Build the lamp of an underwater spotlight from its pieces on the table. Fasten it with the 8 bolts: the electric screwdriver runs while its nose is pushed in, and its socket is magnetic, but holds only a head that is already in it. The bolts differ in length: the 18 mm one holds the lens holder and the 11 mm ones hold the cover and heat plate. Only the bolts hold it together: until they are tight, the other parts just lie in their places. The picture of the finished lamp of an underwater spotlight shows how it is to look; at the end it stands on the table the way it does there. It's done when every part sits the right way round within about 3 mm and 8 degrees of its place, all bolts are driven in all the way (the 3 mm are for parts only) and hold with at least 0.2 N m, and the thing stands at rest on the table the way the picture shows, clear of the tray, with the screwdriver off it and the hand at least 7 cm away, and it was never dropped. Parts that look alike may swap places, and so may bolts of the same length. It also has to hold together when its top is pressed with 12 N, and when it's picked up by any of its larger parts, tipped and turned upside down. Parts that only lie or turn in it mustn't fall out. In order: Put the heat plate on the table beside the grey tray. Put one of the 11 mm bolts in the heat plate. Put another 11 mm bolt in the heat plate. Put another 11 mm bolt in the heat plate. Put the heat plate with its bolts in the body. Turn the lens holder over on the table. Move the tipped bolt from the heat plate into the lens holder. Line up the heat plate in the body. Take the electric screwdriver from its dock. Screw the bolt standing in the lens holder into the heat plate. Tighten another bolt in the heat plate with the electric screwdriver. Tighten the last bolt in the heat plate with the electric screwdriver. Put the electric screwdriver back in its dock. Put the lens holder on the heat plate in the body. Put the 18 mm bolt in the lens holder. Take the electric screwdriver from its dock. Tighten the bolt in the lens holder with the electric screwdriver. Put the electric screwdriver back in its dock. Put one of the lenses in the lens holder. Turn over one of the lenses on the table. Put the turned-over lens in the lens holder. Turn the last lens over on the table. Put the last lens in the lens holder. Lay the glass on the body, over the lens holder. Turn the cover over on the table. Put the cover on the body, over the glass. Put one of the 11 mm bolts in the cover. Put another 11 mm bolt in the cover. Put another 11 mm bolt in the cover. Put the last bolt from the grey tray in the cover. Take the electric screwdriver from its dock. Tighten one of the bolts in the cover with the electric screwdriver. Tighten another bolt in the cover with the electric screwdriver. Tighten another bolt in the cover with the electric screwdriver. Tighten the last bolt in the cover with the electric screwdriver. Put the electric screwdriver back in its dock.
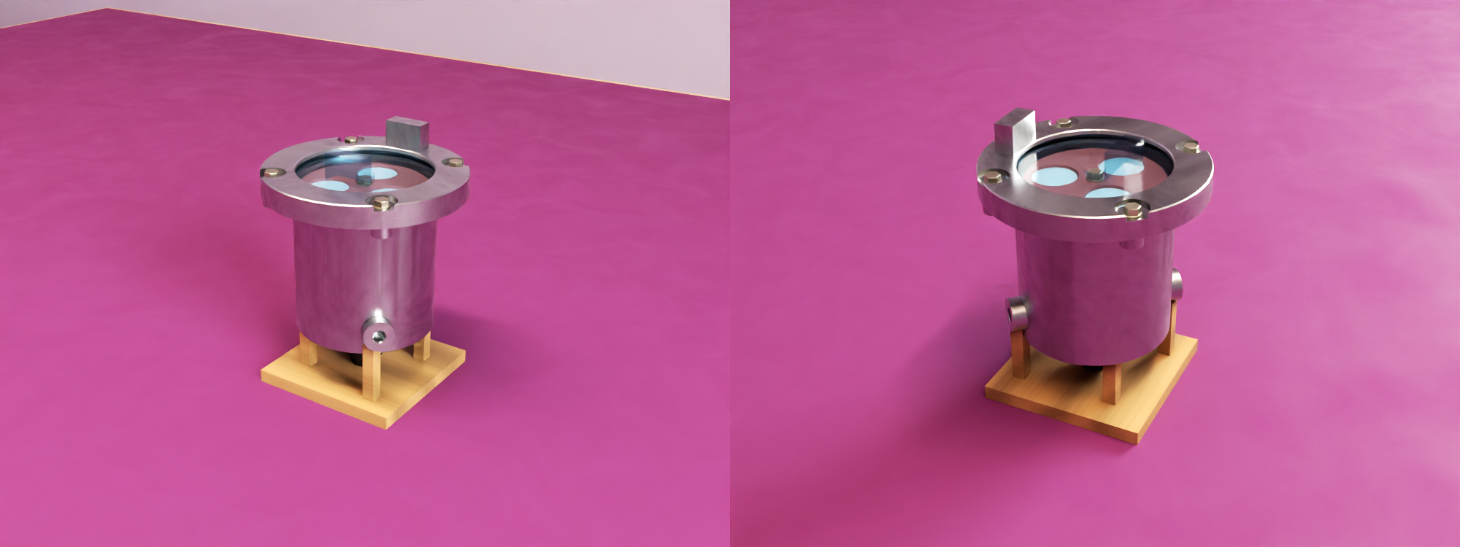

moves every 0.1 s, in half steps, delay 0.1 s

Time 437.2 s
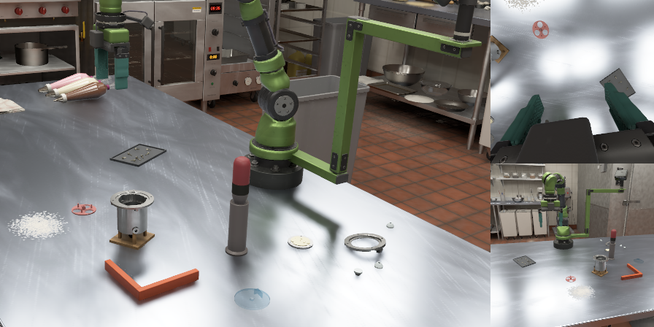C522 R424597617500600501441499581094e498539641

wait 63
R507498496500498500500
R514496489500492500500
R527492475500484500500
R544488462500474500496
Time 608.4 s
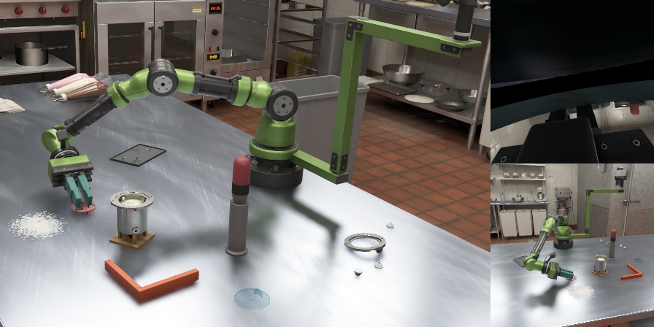C522 R414659581548536420585500552021e451595630

hold
hold
hold
hold
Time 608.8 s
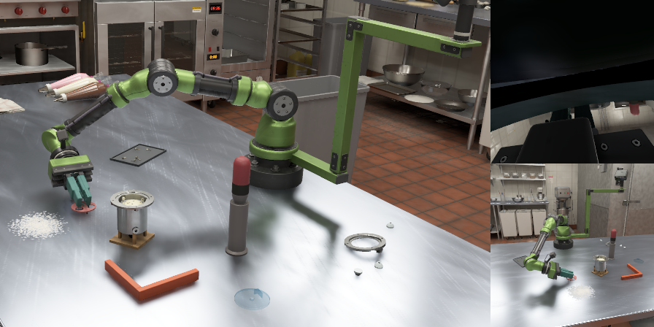C522 R414659581548536420585500552011e451595630

R500498500
R500494500
R503486501500500500504
R504472500501498502500
R507460496504490502500
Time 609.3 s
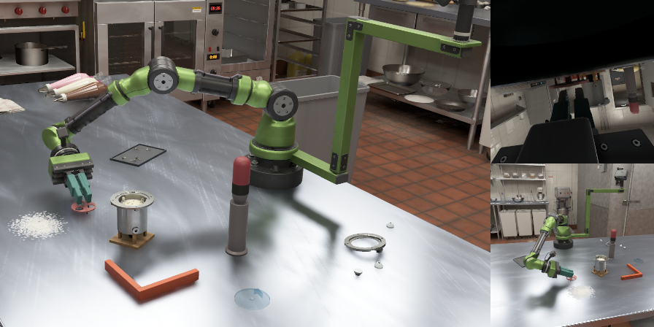C522 R415656581548536420585500552011e452594630

R512452492508480505500
R520452487511466510497
R527458483514454515500
R532464479516446518500
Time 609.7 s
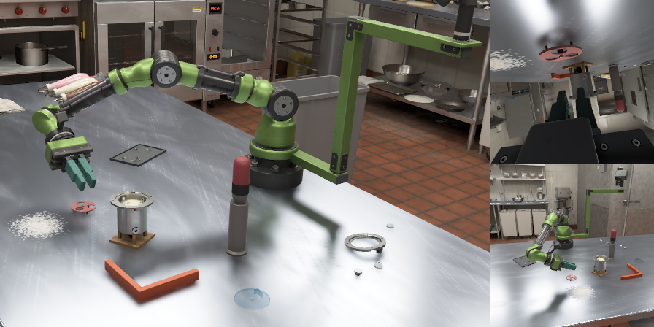C522 R418646579561545434573500568013e454589628

R532468479515444524500
R530472481511444528500
R529476482506446532500
R524480482504448533500
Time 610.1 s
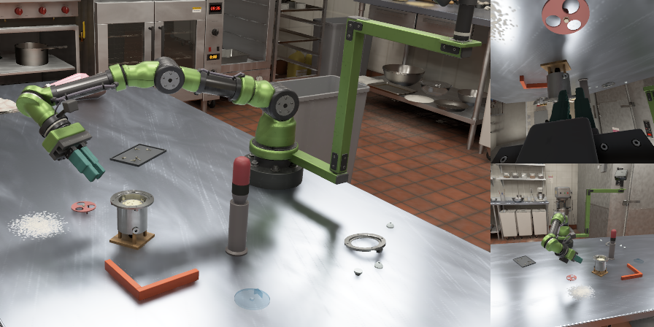C522 R425639574571563468539504592012e455592621

R521482481503448534500
R523486480502446532500
R522486479502444529500
R521486477503444527500
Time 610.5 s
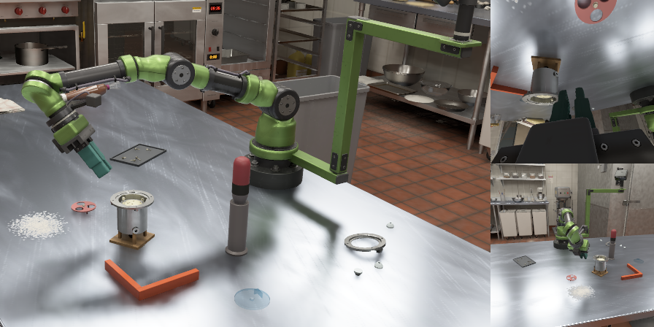C522 R430635570560580496497507600012e461586613

R522484474502442525500
R523484473500442522500
R523482473499442517500
R522484474496440517500
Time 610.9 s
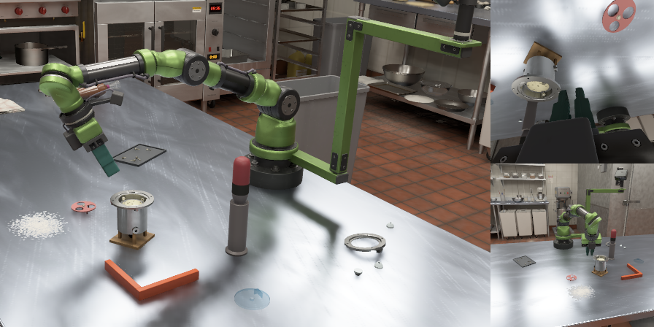C522 R435632564541589519453502588012e470582604

R520488473490440518500
R520490468485442517500
R521494465481442515500
R521498463477440512500
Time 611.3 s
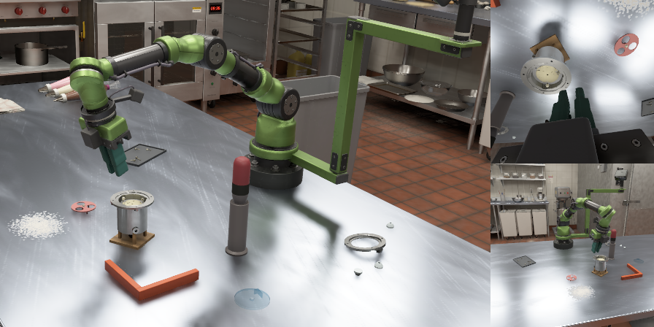C522 R439629558518595525419500558012e479572601

R523502462476440511500
R523504462475442509500
R522502464477448508500
R518502472482458505500
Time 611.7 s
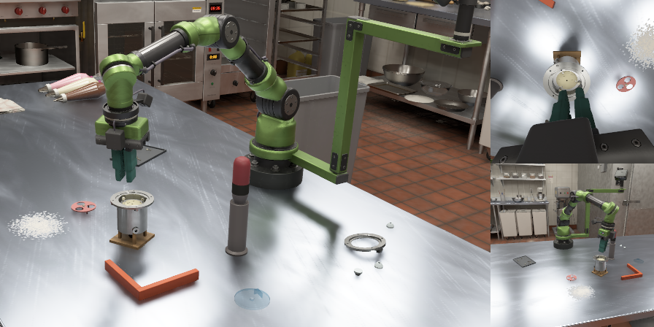C522 R444630549502599512401500517012e486561605

R511502481487472501500
R509500487491484501500
hold
hold
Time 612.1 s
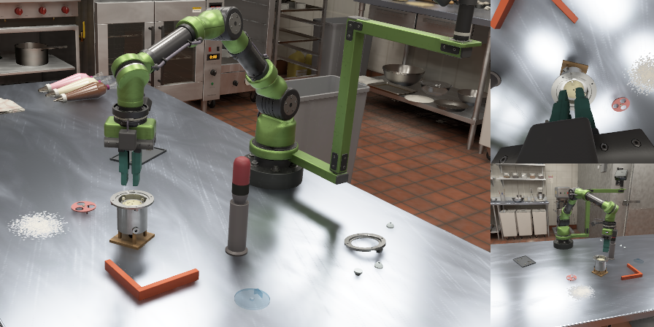C522 R447630545499600503400499498012e488557608

hold
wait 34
R500506504500500500503
R500518514
R499532524500502500500
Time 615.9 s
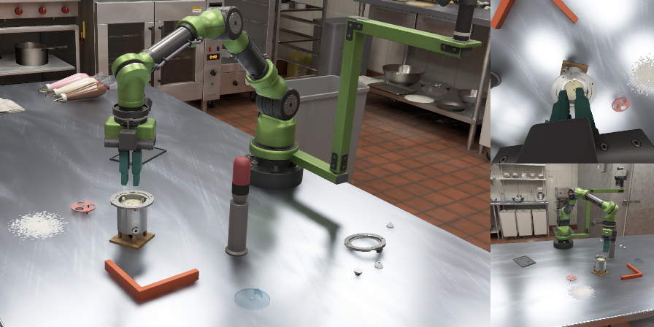C522 R447630546499600503400499498012e488557609

R499542532500502500494
R500542529500502500500
R497534518
R498526508500500500505
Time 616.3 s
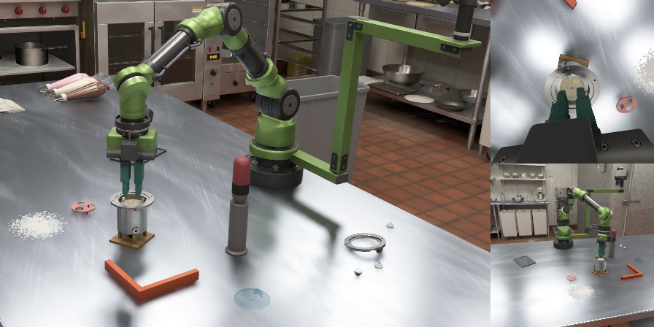C522 R447639552499600503400499499014e487555612

R502520503
R502512499
R502506499
R500504500
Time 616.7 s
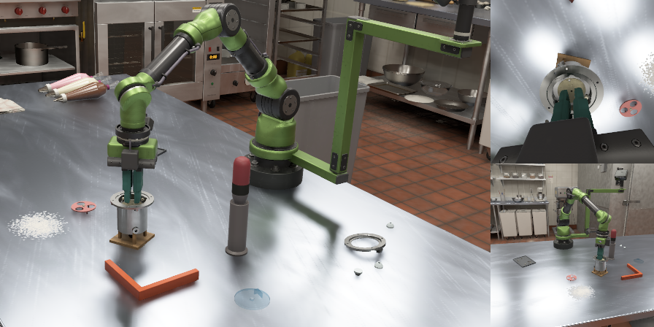C522 R447643553499600503400499499009e486556611

hold
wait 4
R500500500500500500503
hold
R500500500500500500507
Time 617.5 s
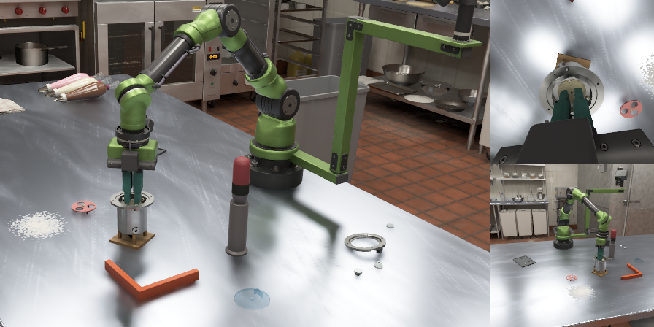C522 R447644553499600503400499499009e486556611

hold
hold
hold
R500500500500500500503
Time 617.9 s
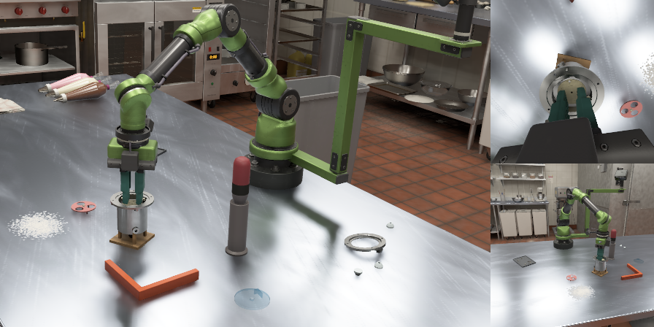C522 R447644553499600503400499499016e486556611

hold
hold
hold
hold
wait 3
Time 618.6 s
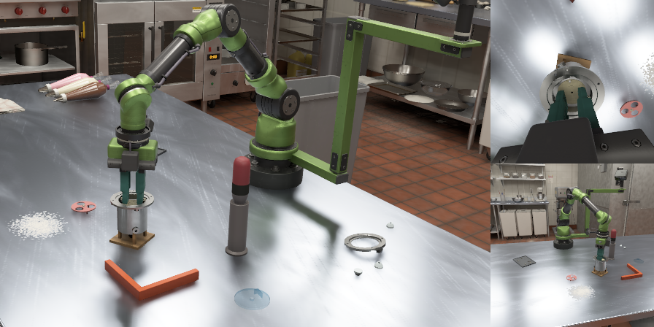C522 R447644553499600503400499499019e486556611

R500500500500500500504
hold
hold
hold
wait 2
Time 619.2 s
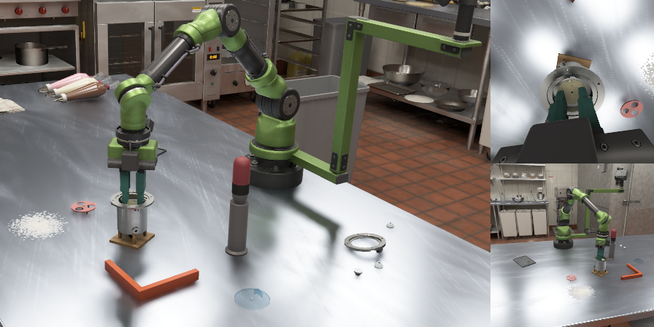C522 R447644553499600503400499499020e486556611

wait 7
R500500500500502500500
R500500500500504500500
R500500500500504500500
R500500500500506500500
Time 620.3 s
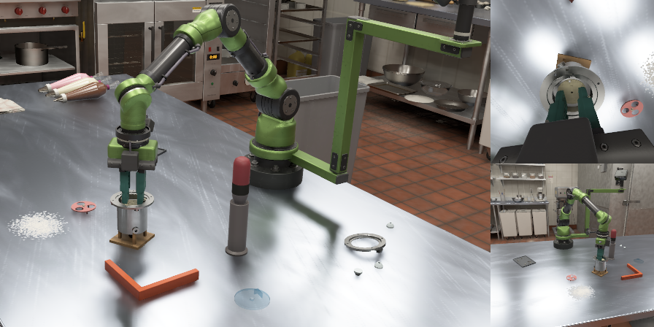C522 R447644553499600503400499501020e486556611

R500500500500508500500
R500500500500510500500
R502500499500510500500
R502500499500508500500
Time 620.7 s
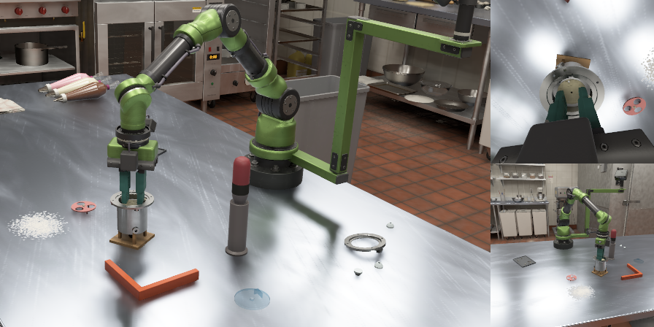C522 R447644553499600503400499506021e486556611

R501500497500508500500
R501500497499510498500
R502500499499508498500
R502500499500506500500
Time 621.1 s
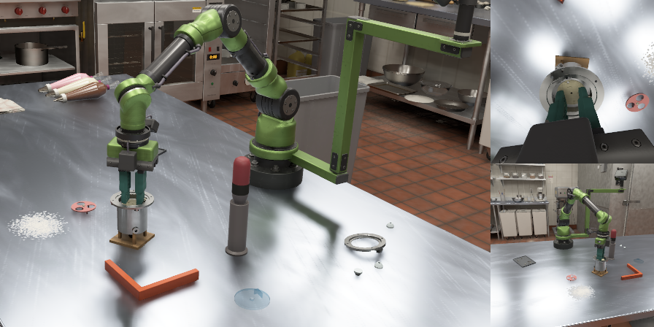C522 R447644553499600503401499513020e486556611

R502500499500504500500
hold
hold
hold
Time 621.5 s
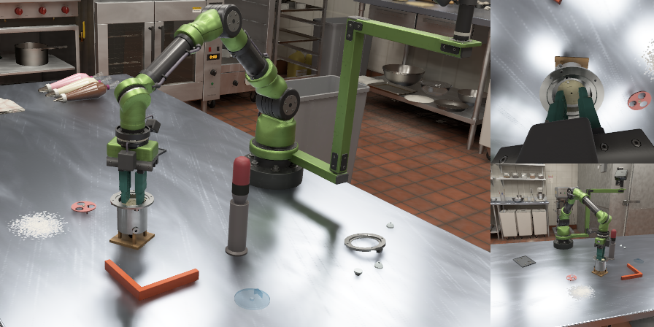C522 R447643553499600503401499516021e487556611

hold
hold
hold
hold
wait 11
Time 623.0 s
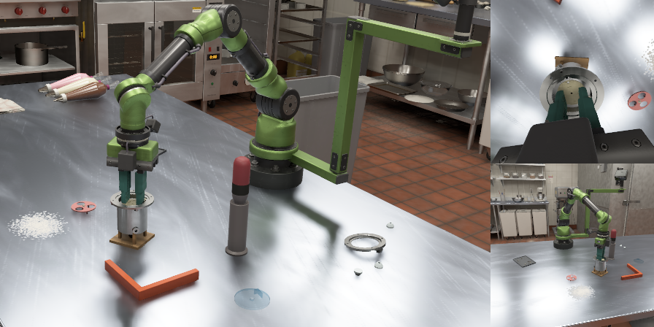C522 R447643553499600503401499516021e487556611

hold
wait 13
R500502500500502500500
hold
R500500500500504500500
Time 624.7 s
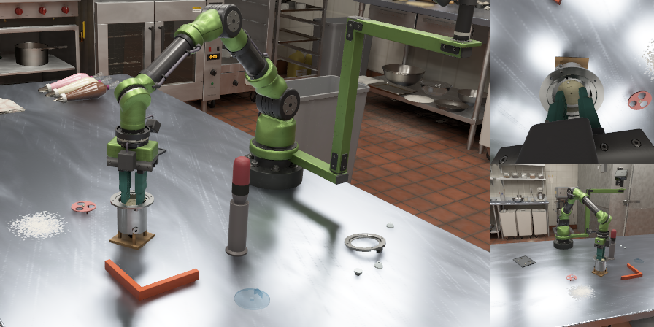C522 R447644553499600503401499517021e487556611

R502500499500506500500
R502500499500508500500
R500500500500508500500
R500500500500506500500
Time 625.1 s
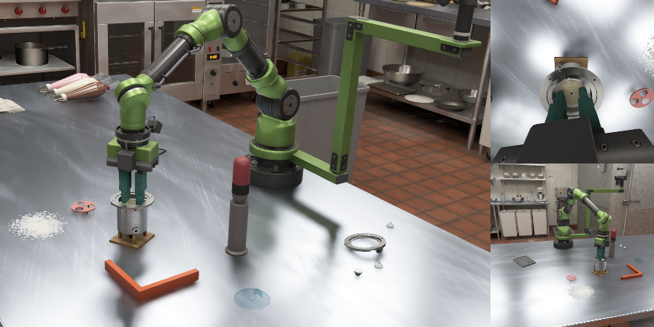C522 R447644553499600503402499521021e487556610

R500500500500504500500
hold
hold
hold
hold
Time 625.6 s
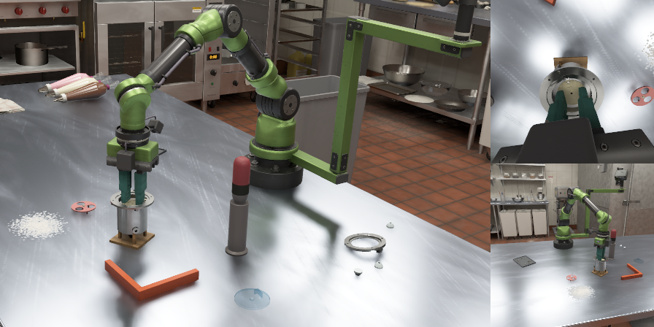C522 R447644553499600503403499524021e487556610

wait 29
R500502500500500500492
hold
hold
hold
hold
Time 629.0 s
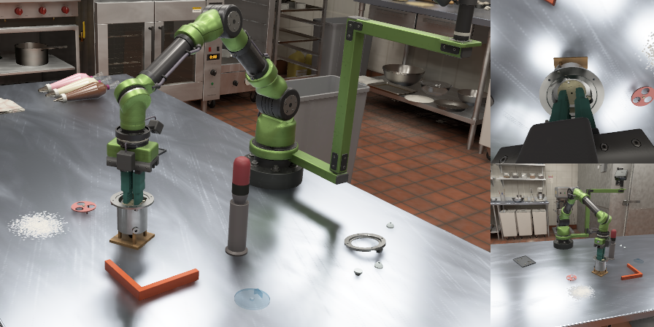C522 R447644553499600503403499524013e487556610

R500500500
hold
R500502500
hold
